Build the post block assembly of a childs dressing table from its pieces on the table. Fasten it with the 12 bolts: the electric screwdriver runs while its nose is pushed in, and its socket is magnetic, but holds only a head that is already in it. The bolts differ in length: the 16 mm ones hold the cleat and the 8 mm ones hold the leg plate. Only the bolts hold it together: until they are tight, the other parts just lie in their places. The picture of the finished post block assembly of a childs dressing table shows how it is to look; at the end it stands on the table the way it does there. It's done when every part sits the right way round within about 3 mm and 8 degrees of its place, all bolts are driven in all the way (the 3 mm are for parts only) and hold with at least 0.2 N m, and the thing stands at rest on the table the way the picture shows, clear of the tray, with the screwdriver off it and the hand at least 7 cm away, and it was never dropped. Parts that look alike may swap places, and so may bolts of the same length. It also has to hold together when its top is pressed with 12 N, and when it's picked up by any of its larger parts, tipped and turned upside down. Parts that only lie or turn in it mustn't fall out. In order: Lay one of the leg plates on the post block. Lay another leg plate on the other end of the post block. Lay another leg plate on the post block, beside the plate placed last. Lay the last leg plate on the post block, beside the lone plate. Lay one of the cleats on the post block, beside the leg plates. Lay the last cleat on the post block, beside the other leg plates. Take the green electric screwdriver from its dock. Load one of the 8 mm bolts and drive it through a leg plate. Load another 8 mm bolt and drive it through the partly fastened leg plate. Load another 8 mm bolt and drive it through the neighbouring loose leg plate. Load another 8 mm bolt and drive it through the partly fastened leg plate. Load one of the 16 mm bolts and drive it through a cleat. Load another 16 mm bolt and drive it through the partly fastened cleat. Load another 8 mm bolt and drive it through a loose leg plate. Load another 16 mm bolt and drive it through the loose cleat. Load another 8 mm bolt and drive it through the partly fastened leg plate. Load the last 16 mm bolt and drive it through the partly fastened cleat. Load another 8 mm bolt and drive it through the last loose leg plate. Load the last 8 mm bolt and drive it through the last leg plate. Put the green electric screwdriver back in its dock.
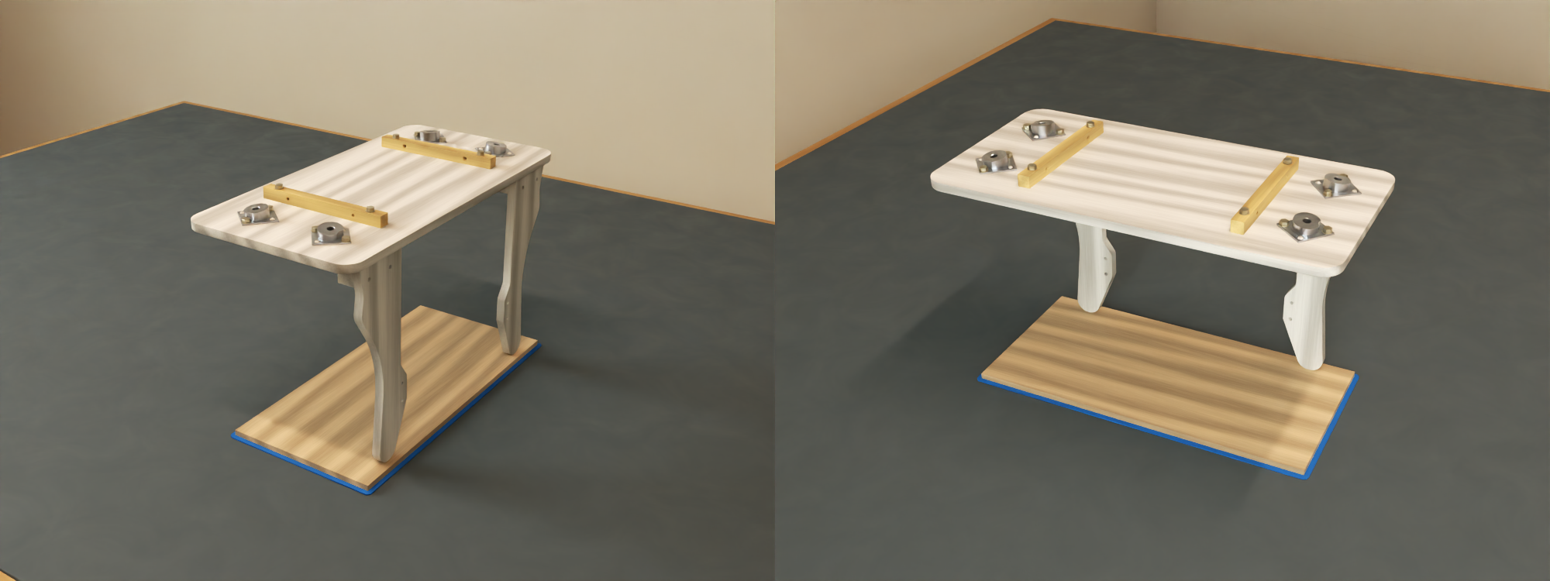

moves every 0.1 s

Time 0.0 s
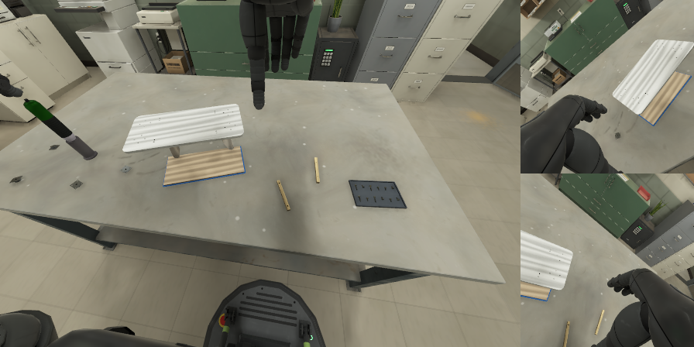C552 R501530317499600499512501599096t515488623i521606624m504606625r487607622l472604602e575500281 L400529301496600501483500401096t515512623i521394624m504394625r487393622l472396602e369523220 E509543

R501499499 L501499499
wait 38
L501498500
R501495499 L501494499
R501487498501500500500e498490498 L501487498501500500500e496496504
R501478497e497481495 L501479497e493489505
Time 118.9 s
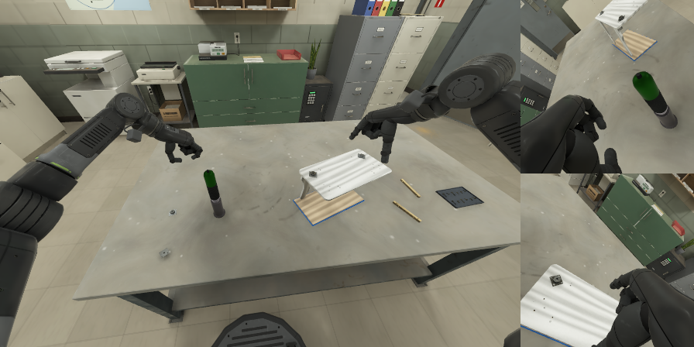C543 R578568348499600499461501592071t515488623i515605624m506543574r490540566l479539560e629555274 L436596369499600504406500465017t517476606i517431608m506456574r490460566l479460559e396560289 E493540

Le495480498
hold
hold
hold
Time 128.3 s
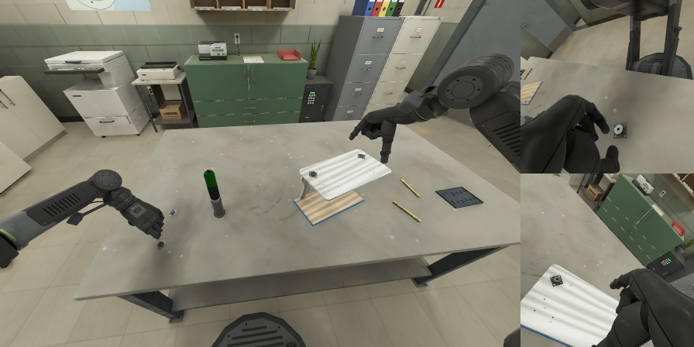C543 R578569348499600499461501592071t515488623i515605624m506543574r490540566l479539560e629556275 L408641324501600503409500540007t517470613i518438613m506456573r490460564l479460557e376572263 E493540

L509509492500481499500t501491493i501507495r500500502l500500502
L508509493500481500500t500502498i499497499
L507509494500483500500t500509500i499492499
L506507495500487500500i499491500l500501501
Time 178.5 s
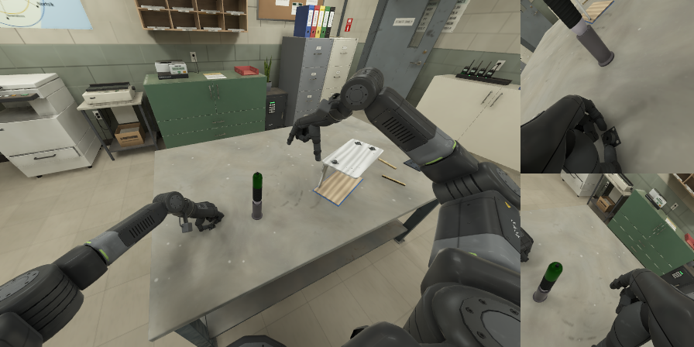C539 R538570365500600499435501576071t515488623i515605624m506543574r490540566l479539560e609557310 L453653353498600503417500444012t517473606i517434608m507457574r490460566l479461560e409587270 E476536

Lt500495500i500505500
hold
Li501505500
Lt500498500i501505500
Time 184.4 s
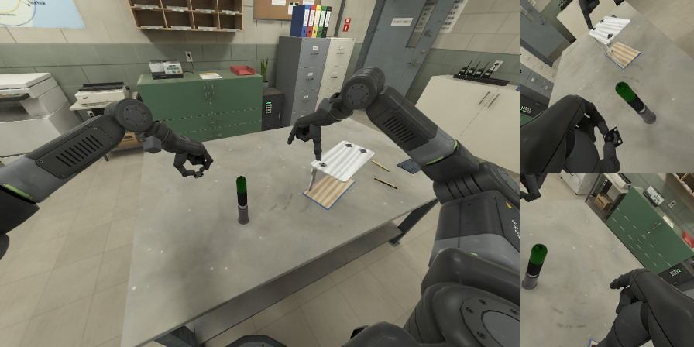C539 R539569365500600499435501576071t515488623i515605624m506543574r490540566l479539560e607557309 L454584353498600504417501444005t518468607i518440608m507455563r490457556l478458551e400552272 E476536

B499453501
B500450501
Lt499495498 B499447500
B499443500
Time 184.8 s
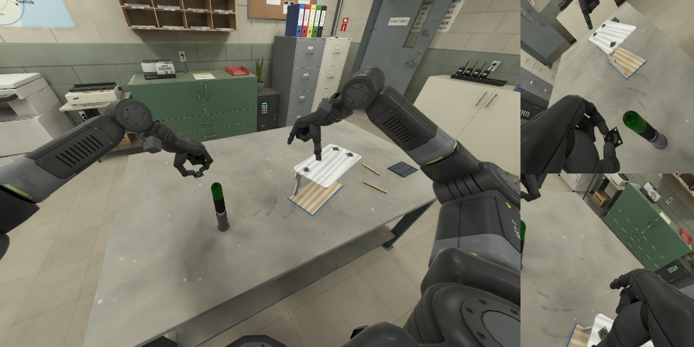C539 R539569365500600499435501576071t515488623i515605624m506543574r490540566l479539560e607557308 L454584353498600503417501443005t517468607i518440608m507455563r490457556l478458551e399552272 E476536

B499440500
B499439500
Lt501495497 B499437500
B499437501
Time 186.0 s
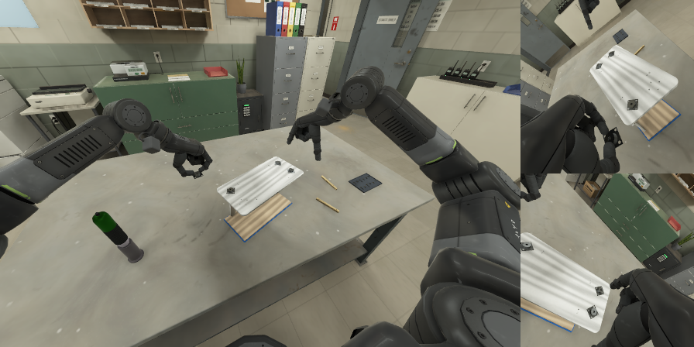C539 R538569365499600499435501576071t515488623i515605624m506543574r490540566l479539560e606557309 L453584352498600503418500443005t518468607i518440608m507455563r490457556l478458551e398552271 E476536

B499458500
B499462500
B499467500
B499474500
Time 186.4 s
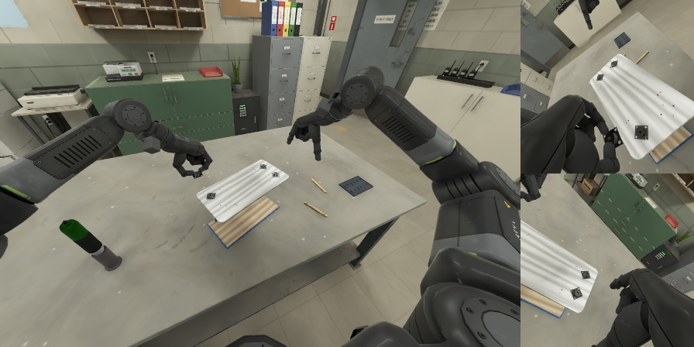C539 R538569365499600498435501576071t515488623i515605624m506543574r490540566l479539560e606557309 L453584352498600503417500444005t518468607i518440608m507455563r490457556l478458551e399552271 E476536

B500480500
B500486500
B500492500
hold
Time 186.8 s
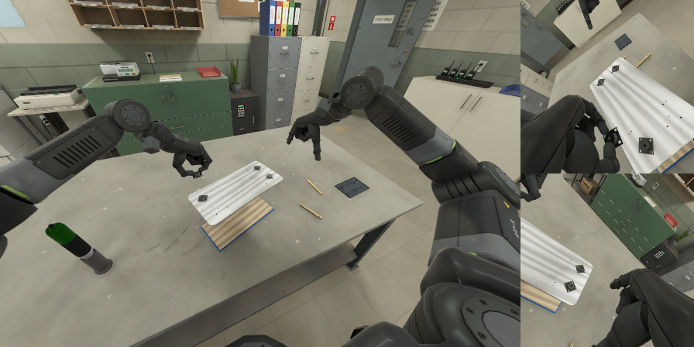C539 R538569364500600499435501576071t515488623i515605624m506543574r490540566l479539560e608557310 L453584352498600503418500443005t518468607i518440608m507455563r490457556l478458551e400552272 E476536

hold
hold
hold
hold
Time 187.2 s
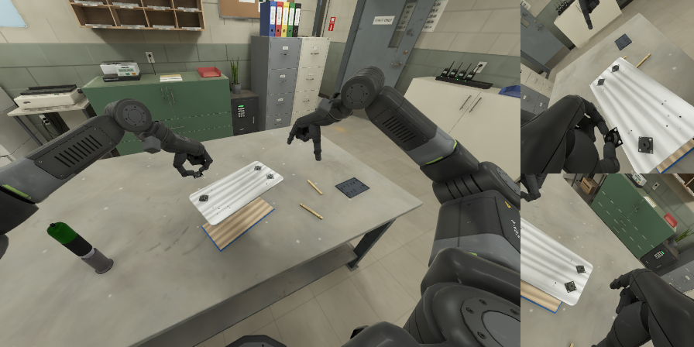C539 R538569365500600499435501576071t515488623i515605624m506543574r490540566l479539560e609557310 L454584353498600503418500443005t518468607i518440608m507455563r490457556l478458551e401552273 E476536

hold
hold
hold
hold
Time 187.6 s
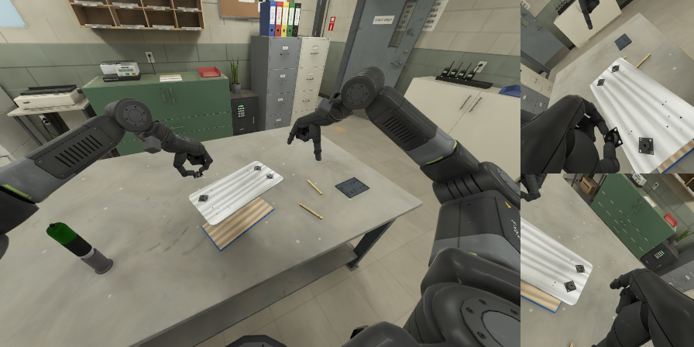C539 R538569365500600499435501576071t515488623i515605624m506543574r490540566l479539560e609557310 L454584352498600503418500443005t518468607i518440608m507455563r490457556l478458551e401552273 E476536

Li501506497
hold
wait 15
Lt500494497
hold
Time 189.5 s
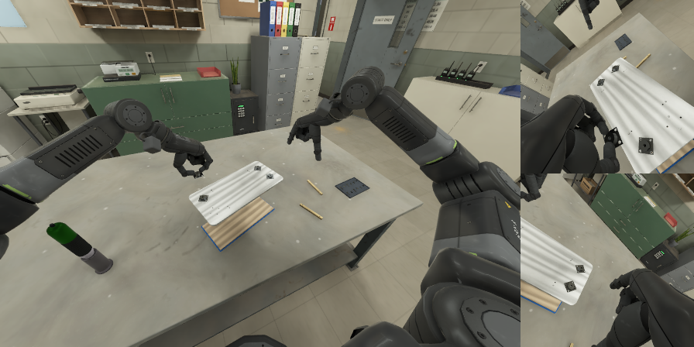C539 R538569365500600499435501576071t515488623i515605624m506543574r490540566l479539560e609557310 L454584352498600503417500443005t518468607i518440608m507455563r490457556l478458551e401552273 E476536

hold
hold
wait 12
Le500492499
Le499484498
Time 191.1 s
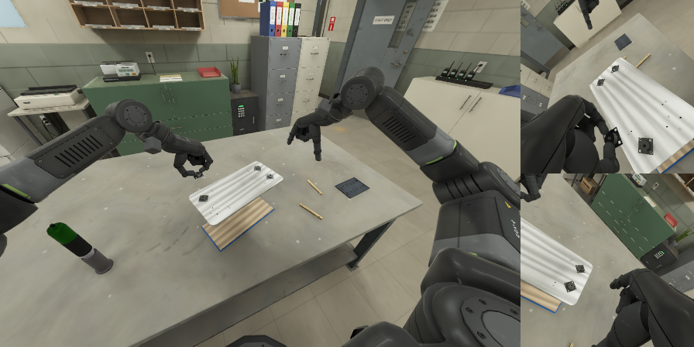C539 R538570365500600499435501576071t515488623i515605624m506543574r490540566l479539560e609557310 L454584353498600503417500444005t517468607i518440608m507455563r490457556l478458551e401551273 E476536

Le499479498
Le499480498
hold
Le501492499
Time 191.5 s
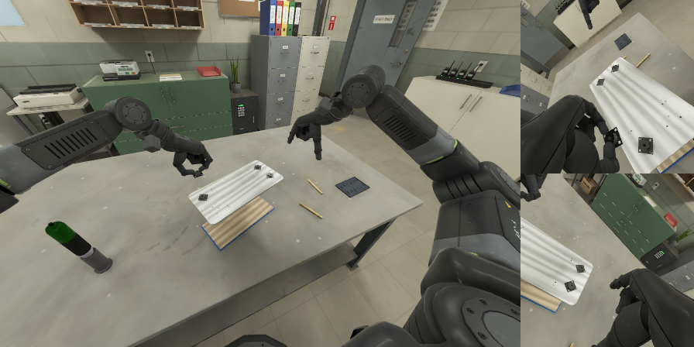C539 R539569364500600498435501576071t515488623i515605624m506543574r490540566l479539560e609557310 L454583352498600503417500444005t517468607i518440608m507455563r490457556l478458551e400543271 E476536

hold
hold
hold
hold
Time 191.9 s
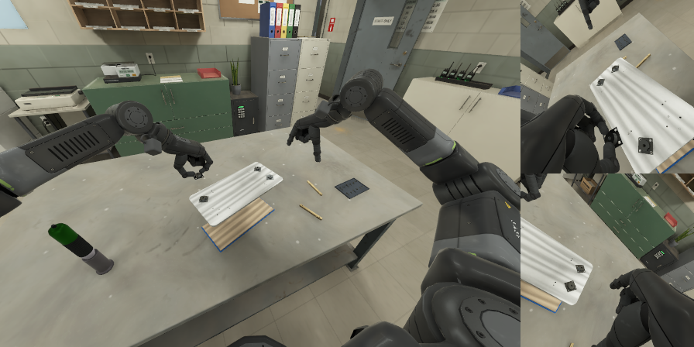C539 R538570365500600499435501576071t515488623i515605624m506543574r490540566l479539560e609557310 L453585353498600503418500443005t517468607i518440608m507455563r490457556l478458551e400544272 E476536

hold
L500497499
L500494498
L499490498500499500500
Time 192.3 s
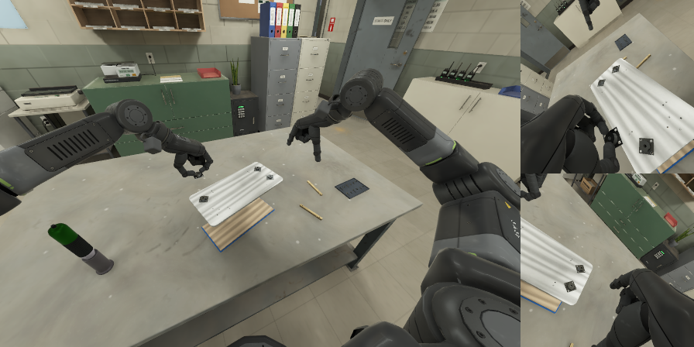C539 R538570365500600499435501576071t515488623i515605624m506543574r490540566l479539560e609557310 L454584353498600503418500443005t517468607i518440608m507455563r490457556l478458551e400543272 E476536

L499485498500497500500
L500484497500494500500
L502487495500489500500
L503494493500483500500
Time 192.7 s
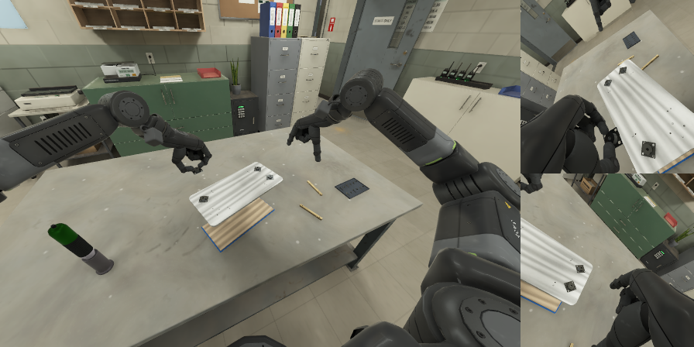C539 R538570365500600499435501576071t515488623i515605624m506543574r490540566l479539560e609557310 L454579352498600503424500435005t517468607i518440608m507455563r490457556l478458551e400540270 E476536

L505500491500477500500e492481489
Re499503501 L505504490501474500500
L506505490501473500500e499476491
Re499504502 L505507490500472500500
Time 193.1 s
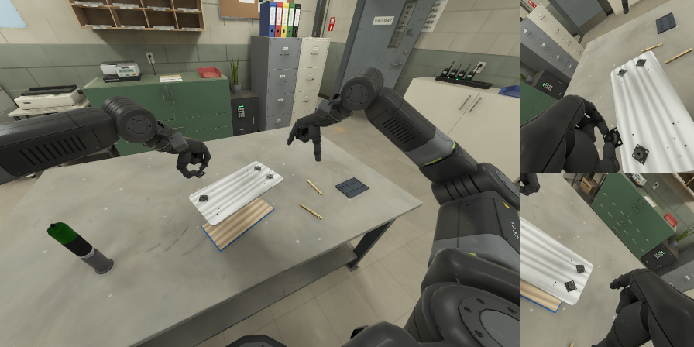C539 R539569365500600499435501576071t515488623i515605624m506543574r490540566l479539560e609557310 L457580348496600503451500413005t517468607i518440608m507455563r490457556l478458551e397531266 E476536

L505505491500472500500
L506505491500472499500
L505507491500472499500
L505507491500472500500
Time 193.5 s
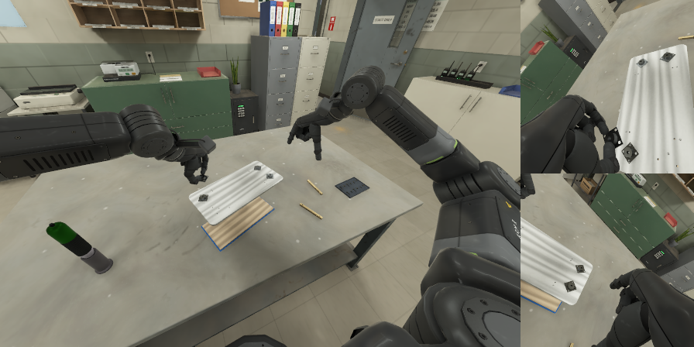C539 R538569365500600499435501576071t515488623i515605624m506543574r490540566l479539560e609557310 L459583345496600501487501401005t517468607i518440608m507455563r490457556l478458551e401523265 E476536

L505507491500472500500
L506507490500472500500e522486508
L506506491500472500500
L506506491500472500500
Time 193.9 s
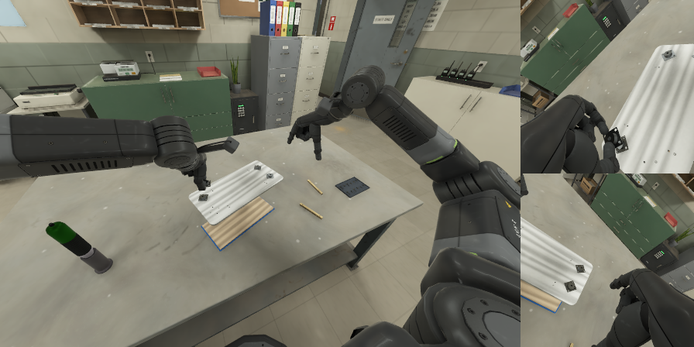C539 R538569365500600499435501576071t515488623i515605624m506543574r490540566l479539560e609557310 L462585341496600500525501403005t517468607i518440608m507455563r490457556l478458551e408517268 E476536

L506505491500472500500
L505506491500473500500e527494512
L505507491500472500500
L505507491500472500500
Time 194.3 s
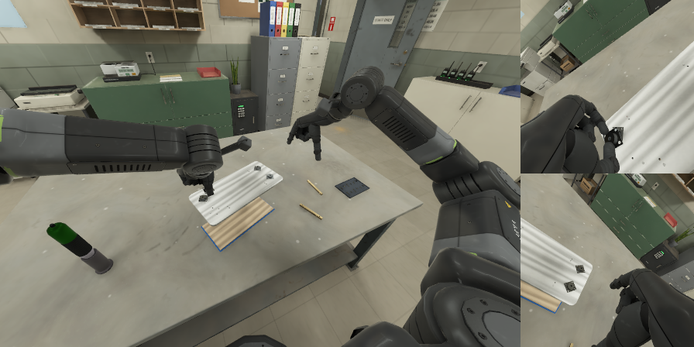C539 R538569365500600499435501576071t515488623i515605624m506543574r490540566l479539560e609557310 L464588339496600499555501416005t517468607i518440608m507455563r490457556l478458551e418516272 E476536

L506507490500473500500
L506506490500473500500e522511514
L506506491500473500500e517522516
L505507491499472500500e513530518
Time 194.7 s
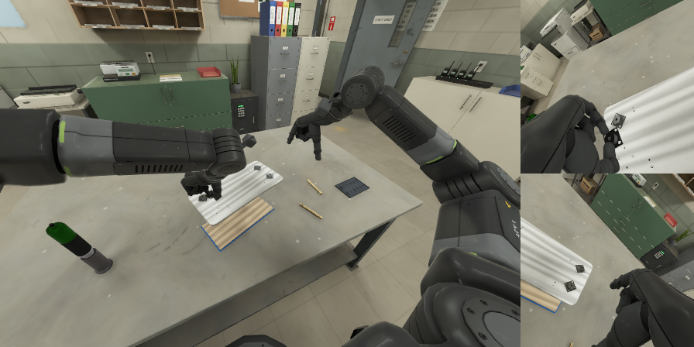C539 R538569365500600499435501576071t515488623i515605624m506543574r490540566l479539560e608556310 L467591335498600498584501446005t517468607i518440608m507455563r490457556l478458551e426519277 E476536

L505507491499472500500e513534518
L505508491500474500500e512533515
L505513491500478500500e511533513
L504514493500482501500e509531510
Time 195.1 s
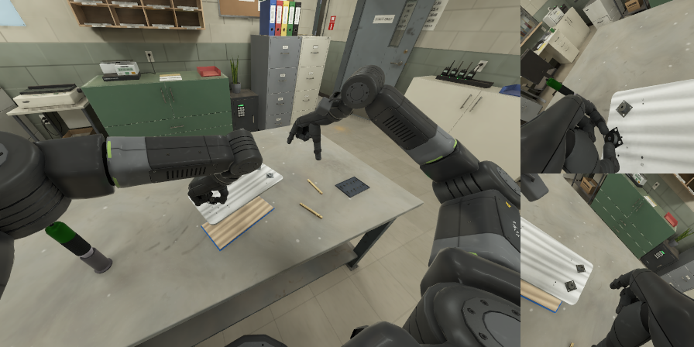C539 R538569364500600499435501576071t515488623i515605624m506543574r490540566l479539560e608557310 L470595333499600496597500477005t517468607i518440608m507455563r490457556l478458551e429532283 E476536

Re501498499 L502515495500488500500
L501517496500493500500e505521505
Re502497498 L499512498
L500510498e502510502
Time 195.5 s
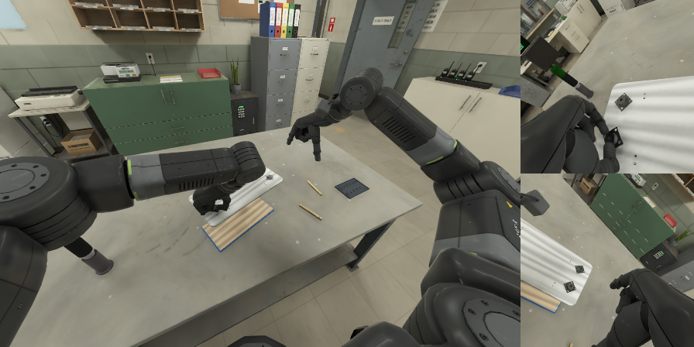C539 R538569365500600499435501576071t515488623i515605624m506543574r490540566l479539560e609556310 L470602332499600496599501486005t517468607i518440608m507455563r490457556l478458551e431541285 E476536

L499506498
hold
hold
hold
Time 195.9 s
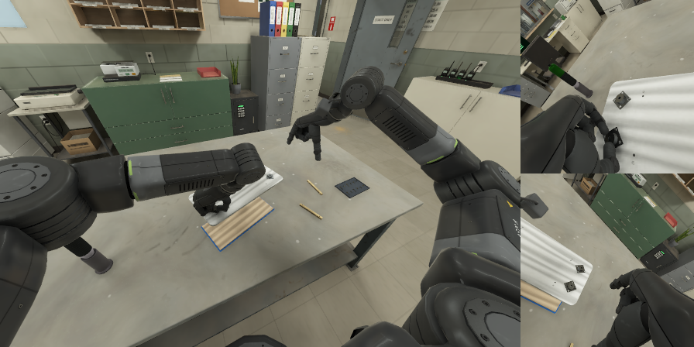C539 R538569365500600499435501576071t515488623i515605624m506543574r490540566l479539560e609556310 L470603332499600496599501486005t517468607i518440608m507455563r490457556l478458551e431542285 E476536

Lt501494496
hold
Lt501494497
hold
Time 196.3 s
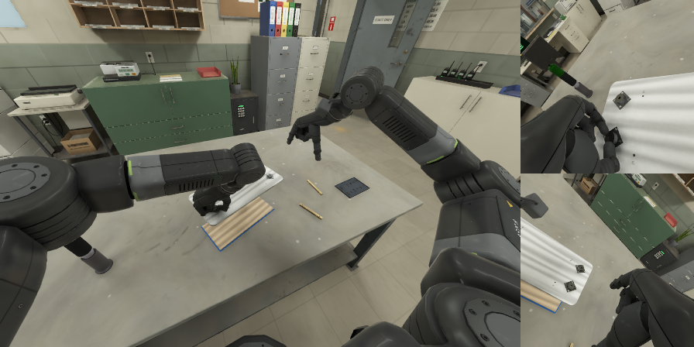C539 R538569365500600499435501576071t515488623i515605624m506543574r490540566l479539560e609556310 L470603332499600496599501486005t518467606i518440608m507455563r490457556l478458551e431542285 E476536

Lt500495497
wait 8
L499499498
L497499496500501500500
L496500496
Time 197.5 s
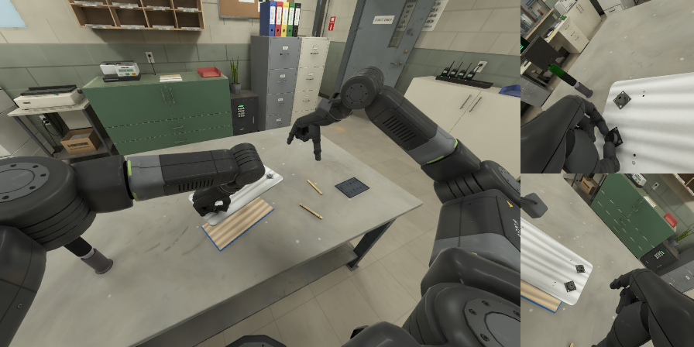C539 R538569365500600499435501576071t515488623i515605624m506543574r490540566l479539560e609556310 L470603332499600496599501486005t518467606i518440608m507455563r490457556l478458551e430541285 E476536

L497501497
L499502498
hold
hold
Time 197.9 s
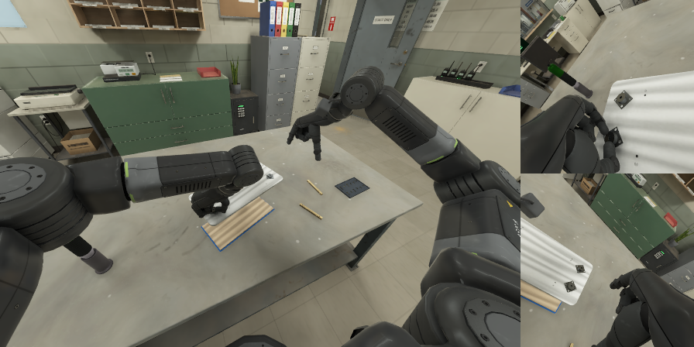C539 R538569365500600499435501576071t515488623i515605624m506543574r490540566l479539560e609556310 L469604331499600496599501485005t518467606i518440608m507455563r490457556l478458551e429542285 E476536

hold
hold
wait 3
Lt500495498
hold
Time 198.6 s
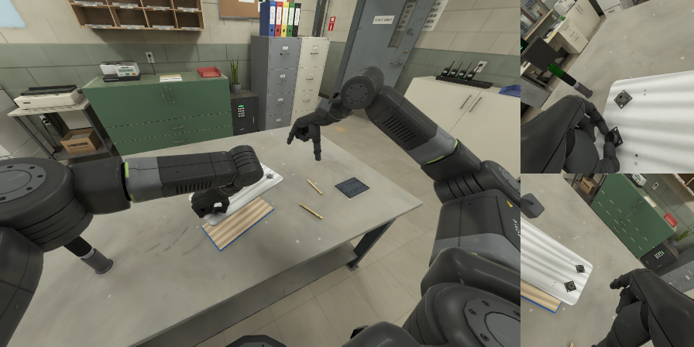C539 R538569365500600499435501576071t515488623i515605624m506543574r490540566l479539560e609556310 L469604331499600496599501485005t518468607i518440608m507455563r490457556l478458551e429542285 E476536

hold
hold
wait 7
L500498499
L500497499
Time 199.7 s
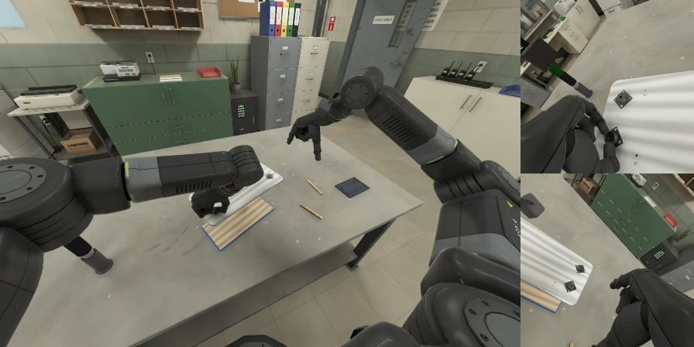C539 R538569365500600499435501576071t515488623i515605624m506543574r490540566l479539560e609556310 L469604331499600496599501485005t518468607i518440608m507455563r490457556l478458551e430542285 E476536

L500496499
L501497499
L501498499500499500500
hold
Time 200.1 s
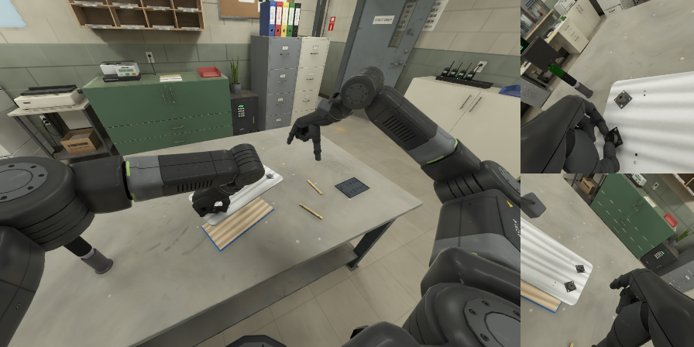C539 R538569365500600499435501576071t515488623i515605624m506543574r490540566l479539560e609556310 L470603332499600496599501486005t518468607i518440608m507455563r490457556l478458551e430542285 E476536

L500500499
hold
L499500499
L499500498
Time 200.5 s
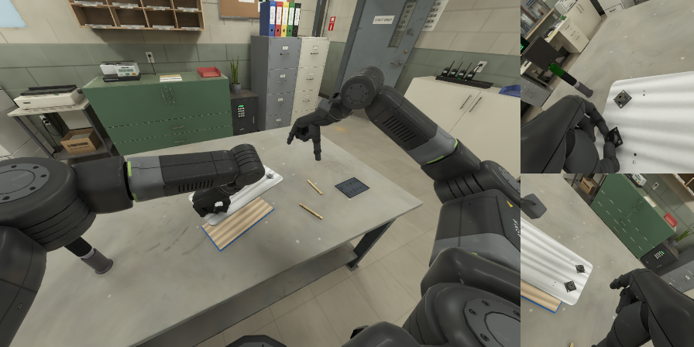C539 R538569365500600499435501576071t515488623i515605624m506543574r490540566l479539560e609556310 L470603332499600496599501486005t518468607i518440608m507455563r490457556l478458551e430542285 E476536

hold
L499500498
L499500499
hold
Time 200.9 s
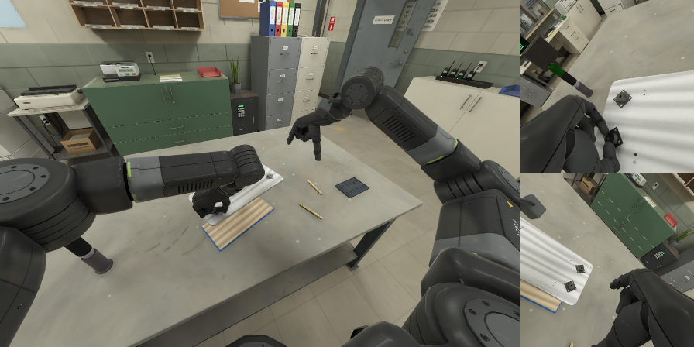C539 R538569365500600499435501576071t515488623i515605624m506543574r490540566l479539560e609556310 L470604332499600496599501486005t518468607i518440608m507455563r490457556l478458551e430542285 E476536

L499499499
hold
hold
hold
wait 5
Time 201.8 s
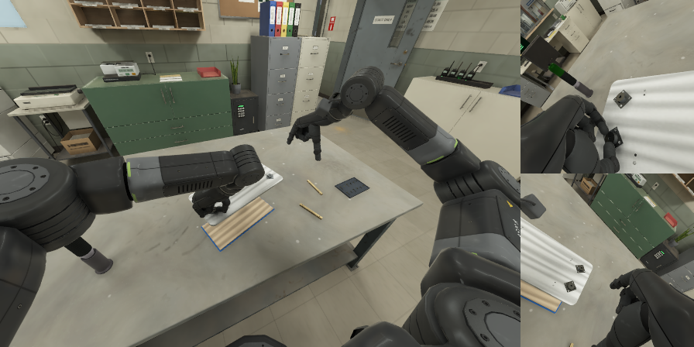C539 R538569365500600499435501576071t515488623i515605624m506543574r490540566l479539560e609556310 L470604332499600496599501486005t518468607i518440608m507455563r490457556l478458551e430542285 E476536

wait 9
Lt500497498i501504498
Lt500499500i500501500
Lt500501500i500499500
Lt500502500i500498500
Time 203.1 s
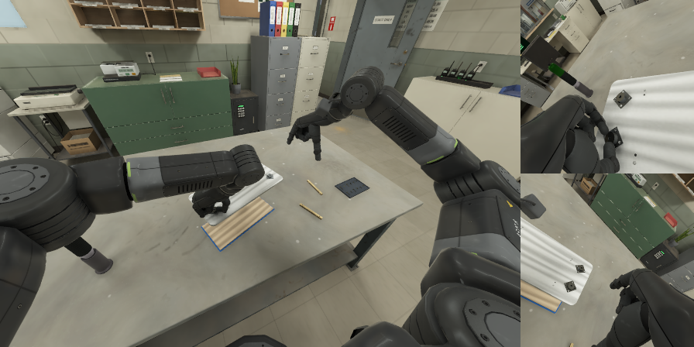C539 R538569365500600499435501576071t515488623i515605624m506543574r490540566l479539560e609556310 L470604332499600496599501486005t518468607i518440609m507455563r490457556l478458551e430542285 E476536

Lt500502500
Lt500501500i500498500m500501502r500501502l500501502
L500498499t500499500m500501506r500501505l500501504
L500497499r500501505l501502505
